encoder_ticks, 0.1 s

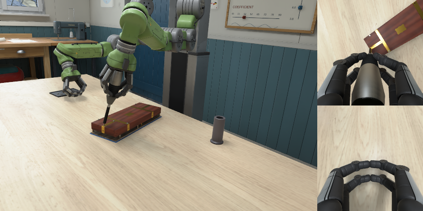R joints 7 -3 68 25 74 -115 32, 542 -107 28, 0 59 -81, 100 1 0, 0, tips 18 -6 130, 18 5 130, -18 6 131, -18 -6 130. L joints 26 29 51 31 72 -140 18, 618 374 177, 15 -26 -95, -94 26 -22, 12, tips 19 13 145, 18 -15 145, -18 -12 144, -18 12 144. Torso joints 653. Base. Camera 1059 1119 423, -62 -71 -32, -76 64 5
2128,2011,2819,2331,2887,743,2408,0,18,-6,130,18,5,130,-18,6,131,-18,-6,130,2340,2378,2633,2402,2870,452,2250,12,19,13,145,18,-15,145,-18,-12,144,-18,12,144,653,0,0,2048

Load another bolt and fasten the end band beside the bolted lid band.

2128,2011,2820,2331,2887,743,2408,0,18,-5,129,18,3,129,-18,3,129,-18,-3,129,2340,2375,2636,2403,2870,451,2251,0,16,-5,135,27,12,131,-9,11,132,-9,-12,131,653,0,0,2048
